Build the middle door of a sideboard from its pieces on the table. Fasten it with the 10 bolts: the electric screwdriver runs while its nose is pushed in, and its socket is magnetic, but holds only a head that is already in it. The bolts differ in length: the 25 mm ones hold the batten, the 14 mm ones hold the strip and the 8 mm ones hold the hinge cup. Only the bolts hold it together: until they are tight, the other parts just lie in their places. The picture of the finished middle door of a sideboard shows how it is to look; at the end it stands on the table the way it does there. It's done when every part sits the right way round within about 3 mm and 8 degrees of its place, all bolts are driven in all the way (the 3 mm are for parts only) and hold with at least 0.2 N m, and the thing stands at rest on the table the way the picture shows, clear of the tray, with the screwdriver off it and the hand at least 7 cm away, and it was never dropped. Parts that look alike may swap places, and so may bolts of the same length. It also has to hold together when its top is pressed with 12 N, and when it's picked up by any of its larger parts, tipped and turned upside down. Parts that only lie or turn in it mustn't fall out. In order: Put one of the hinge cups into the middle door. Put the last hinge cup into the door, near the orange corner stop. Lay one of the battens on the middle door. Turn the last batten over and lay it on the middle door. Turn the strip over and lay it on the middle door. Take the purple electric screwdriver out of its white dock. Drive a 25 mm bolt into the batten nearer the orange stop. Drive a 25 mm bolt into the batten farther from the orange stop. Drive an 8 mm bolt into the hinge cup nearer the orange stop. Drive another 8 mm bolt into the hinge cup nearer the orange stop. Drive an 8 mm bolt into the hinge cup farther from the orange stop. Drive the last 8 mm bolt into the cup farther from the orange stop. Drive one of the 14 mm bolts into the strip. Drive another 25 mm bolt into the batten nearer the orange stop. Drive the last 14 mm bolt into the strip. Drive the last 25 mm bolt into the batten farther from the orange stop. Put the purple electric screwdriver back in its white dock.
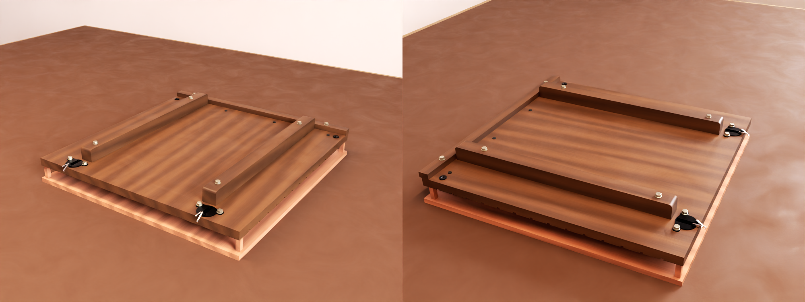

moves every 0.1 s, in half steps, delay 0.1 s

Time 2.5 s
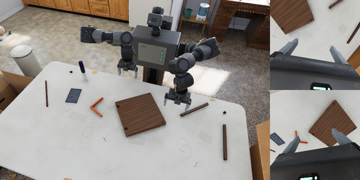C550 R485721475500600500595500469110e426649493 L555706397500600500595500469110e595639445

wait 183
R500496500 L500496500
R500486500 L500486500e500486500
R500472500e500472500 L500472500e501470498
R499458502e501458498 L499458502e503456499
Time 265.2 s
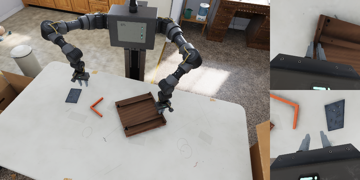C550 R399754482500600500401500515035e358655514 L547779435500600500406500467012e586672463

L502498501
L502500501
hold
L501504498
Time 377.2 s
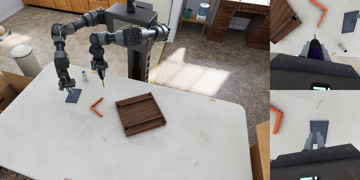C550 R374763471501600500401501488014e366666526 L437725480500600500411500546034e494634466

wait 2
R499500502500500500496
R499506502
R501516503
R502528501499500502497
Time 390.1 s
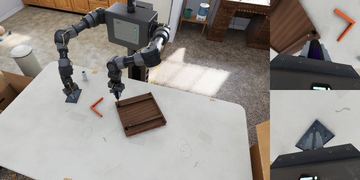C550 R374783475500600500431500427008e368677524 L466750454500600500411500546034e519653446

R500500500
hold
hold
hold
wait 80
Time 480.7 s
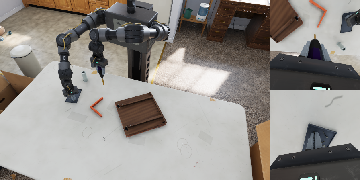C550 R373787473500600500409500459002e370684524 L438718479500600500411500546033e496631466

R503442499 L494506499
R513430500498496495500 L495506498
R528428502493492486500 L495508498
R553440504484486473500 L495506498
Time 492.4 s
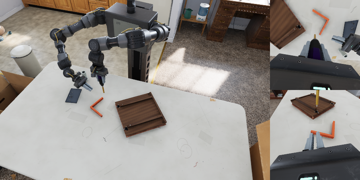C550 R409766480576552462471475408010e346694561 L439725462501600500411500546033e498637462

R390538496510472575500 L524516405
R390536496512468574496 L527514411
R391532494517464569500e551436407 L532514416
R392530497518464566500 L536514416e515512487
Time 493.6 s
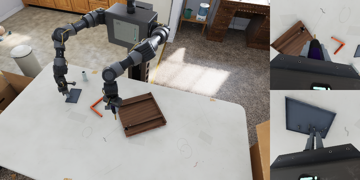C550 R361784478500600500539500408008e367672525 L466736411500600500411500546033e512649450

L577518462
L561520473
L541516482
L523512488
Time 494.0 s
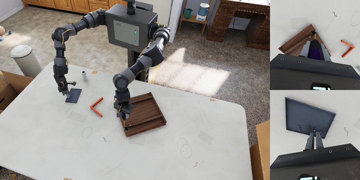C550 R361783478500600500539500408008e367671525 L481741403500600500411500546033e523652446

L511508496
hold
hold
hold
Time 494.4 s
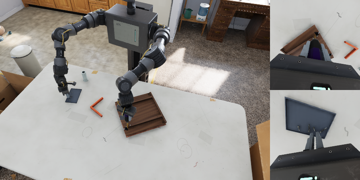C550 R361783478500600500539500408008e367672525 L485744401500600500411500546033e525653445

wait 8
L500498500
L499498497
L498500495
L496502494e492518498
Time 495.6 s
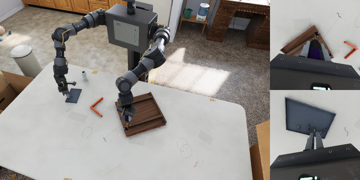C550 R361783478500600500539500408008e367672525 L484744400500600500411500546033e524654445

L498504495
L500506496
L499506497
L500508500
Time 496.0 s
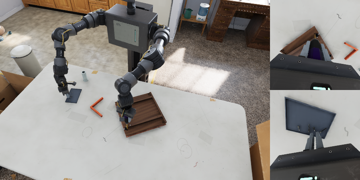C550 R361783478500600500539500408008e367672525 L484745399500600500411500546033e523657445

L499508502
L502506501
L500506500
L500506500
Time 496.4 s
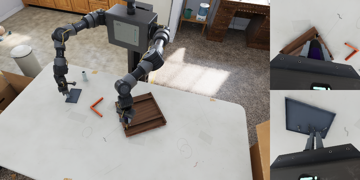C550 R361783478500600500539500408008e367672525 L484747399500600500411500546033e523658445

L499506502
L499504502e501514498
L502504501
L500498500500500500500
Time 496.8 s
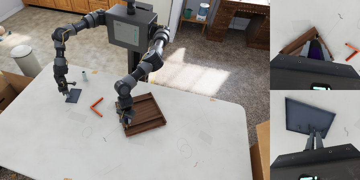C550 R361783478500600500539500408008e367672525 L484749399501600500411501546033e522660445

hold
hold
hold
hold
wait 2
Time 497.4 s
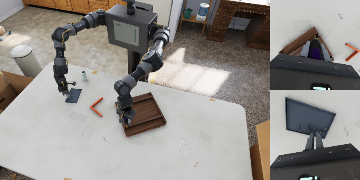C550 R361783478500600500539500408008e367672525 L484749399501600500411501546033e522661445

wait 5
L502502501
L502506501
L500508500
L500508500
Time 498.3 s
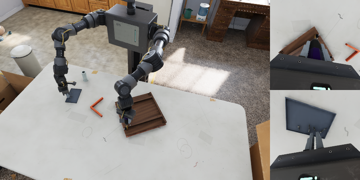C550 R361783478500600500539500408008e367672525 L484749399501600500411501546033e522661445

hold
hold
hold
hold
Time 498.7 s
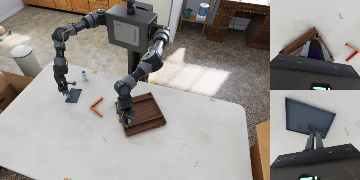C550 R361783478500600500539500408008e367672525 L484749399501600500411501546033e522661445

hold
L500508500
L500510500
hold
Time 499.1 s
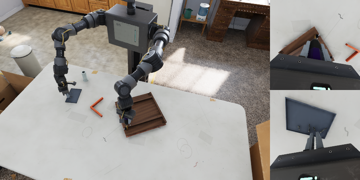C550 R361783478500600500539500408008e367672525 L484749399501600500411501546033e522661445

hold
L502508501
R501502498
R503504499 L500510500
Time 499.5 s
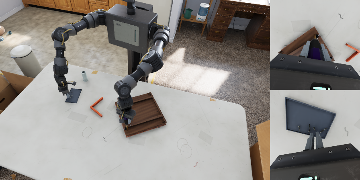C550 R361783478500600500539500408008e367672525 L484750399501600499411501546033e522661445

R504506500500502500500 L500508500502500501500
R506508501 L500508500
R506510501500502500500 L500510500
R504510500500502500500
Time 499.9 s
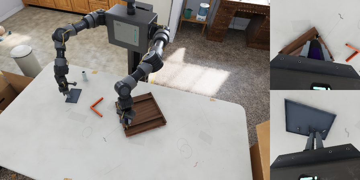C550 R362785478500600500538500407008e367672525 L484750399501600500411501546033e522662445

R503510499
R502510501
R500510500 L500510500
R500510500
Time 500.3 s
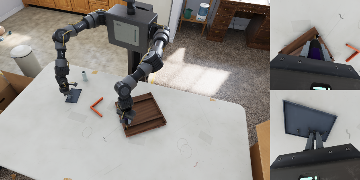C550 R363787478500600500537500407008e367674525 L484750399501600500411501546033e522662445

R501508498
R501506498
R499506497 L500510500
hold
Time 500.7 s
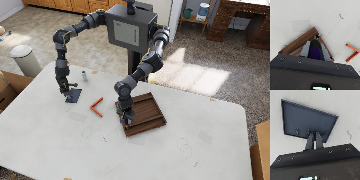C550 R363788478500600500537500407008e368675525 L484750399501600500411501545033e522662445

R500500500
hold
hold
hold
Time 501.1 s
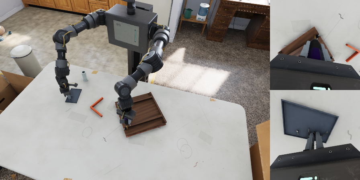C550 R363788478500600500537500407008e368675525 L484750399501600500411501546033e522662445

hold
hold
R499502497500500500497
L500512500
hold
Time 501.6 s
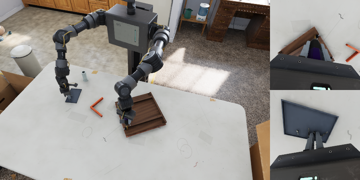C550 R363788478500600500537500407008e368675525 L484750399501600500411501546033e522662445

hold
hold
R501500498500500500497
hold
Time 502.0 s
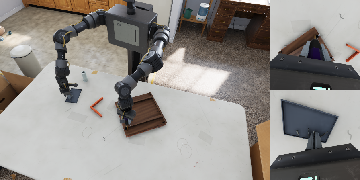C550 R363788478500600500537500407003e368676525 L484750399501600500411501546033e522662445

hold
R498502499500500500506
hold
hold
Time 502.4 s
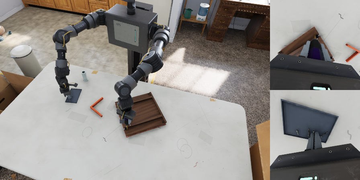C550 R363788478500600500537500407002e368675525 L484750399500600500411501546033e522662445

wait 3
R501498498 L500510500
R501490498 L500508500
R501476498 L500506500
R501452498 L499496502
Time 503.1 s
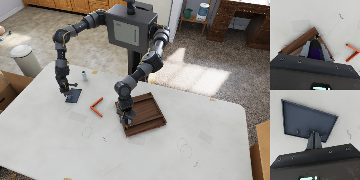C550 R363787478500600500537500407002e367675525 L484750399501600500411501546033e522662445

R504432500500502496500 L499484502
R522426499497508488500 L501466503
R544436500492514479500 L500442504
R571454504487522466500 L492426514
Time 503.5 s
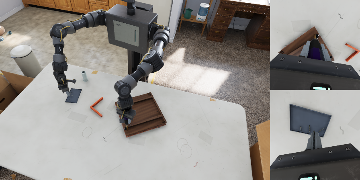C550 R365775478504600499535497406002e364665528 L484748399500600500411500546033e523660445

R593472503482528452500 L482428529
R607484503482532443500 L469442548
R612486501484534438500 L462460564
R616484500488532435500 L453472578e502466510
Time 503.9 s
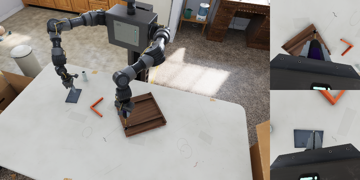C550 R383768478532594485513480403002e354666541 L481734404500600500411500546033e524650446

R616480500489530433500 L451476583e494464513
R616478502491528432500 L448478589
R615480504494526431500 L448478590e481474513
R613480503498522428500 L448480590e473466521
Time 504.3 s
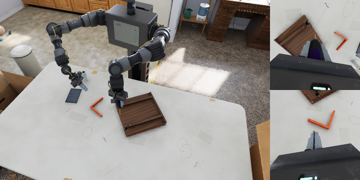C550 R406764478565569468481475405002e346681553 L471729421500600500411501546033e524644448

R608480503498520428500 L448480589
R599480506500516434500 L448482590
R583482505500512443500 L448480589
R562488504500506456500 L448482589e456484524
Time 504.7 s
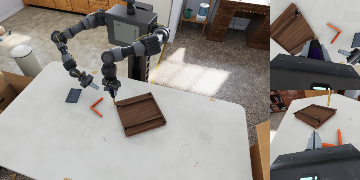C550 R429759479585532458459490410002e348702560 L459725440500600500411501546033e517639452

R540494505500504471500 L447484588e451474535
R519496502500502487500 L446484590e449470540
L448482590
L448480589
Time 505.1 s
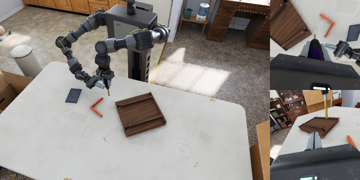C550 R438757479588513455454500411002e352713562 L448722458500600500411501546033e507634459

L454486582
R502502501 L462494568
L470500550
L482504529
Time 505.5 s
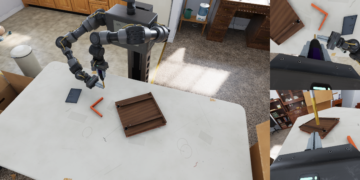C550 R438757480588513455454500411002e352713561 L438720475500600500411501546033e497633466

L493506515
hold
hold
L500496500
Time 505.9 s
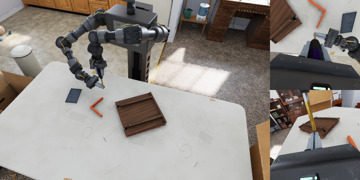C550 R438757480588513455454500411002e352713561 L436721479500600500411500546033e494634468

hold
hold
B500500502
R508498497500498500500 L506498496500498500500 B500500512
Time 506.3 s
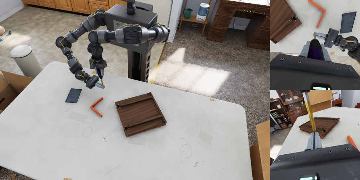C550 R438757480588513455454500411002e352713561 L436721479500600500411500546033e494634468

R521498488500494500500 L521498488500494500500e518492490 B500500528
R540500479500490500500 L541498477500488500500 B500500545
R554500474502488501500 L555498472502486501500 B500500557
R554500478502488501500 L555498477502488501500 B500500564
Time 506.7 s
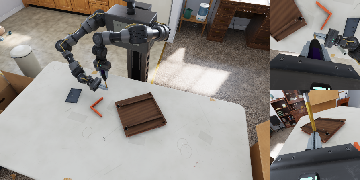C550 R449757474593512465465500406002e356714546 L447721473501600499406501535033e506633466

R541500488500490500500 L541496488500490500500 B500500567
R521500497 L521496498 B500500563
R501498503 L500496504498500499500 B500500555
R480498504500504500500 L481496507500504500500 B500500542
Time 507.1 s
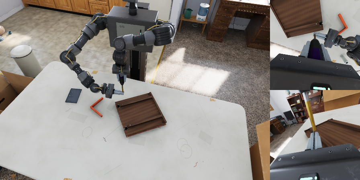C550 R480758465599513491490500400002e372715514 L478721463500600500400500510033e536633467

R462498507500510500500e468490521 L462496507500508500500 B500500525
R446500508500512500500 L446498508500512500500
R439500507500514500500 L440498510498514499500
R450500508498510499500 L451498511498512499500
